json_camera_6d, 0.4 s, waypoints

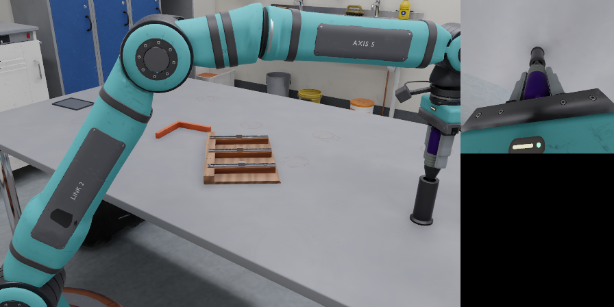R 423 9 896, 0 92 40, -9 -40 91, 35. Base. Camera 526, -1 -91 -41
{"arm": {"position": [0.423, 0.009, 0.896], "rotation": [-0.996, 0.040, -0.081, -0.091, -0.397, 0.913], "gripper": 0.035}, "base": [0.000, 0.000, 0.000]}

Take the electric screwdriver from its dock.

{"arm": {"position": [0.421, -0.076, 0.858], "rotation": [-0.996, 0.041, -0.081, -0.091, -0.397, 0.913], "gripper": 0.000}, "base": [0.000, 0.000, 0.000]}
